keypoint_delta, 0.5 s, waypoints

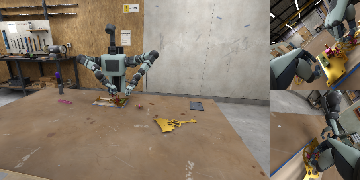R -191 470 1179, 3 100 -2, 99 -3 -10, 0, tips 15 30 90, 16 45 92, 6 38 54, -9 35 49. L -76 470 1139, -29 92 -25, 26 33 91, 5, tips 15 -27 90, 15 -53 92, 6 -36 62, -9 -34 55. Base. Camera 526, 0 34 94, 100 0 0

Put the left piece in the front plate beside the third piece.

R496509492506501496516499499t501504498i501496497m500500500r500499501 L499500500502501504499498496t500500500i500500500m500500500r500500500 B500500500
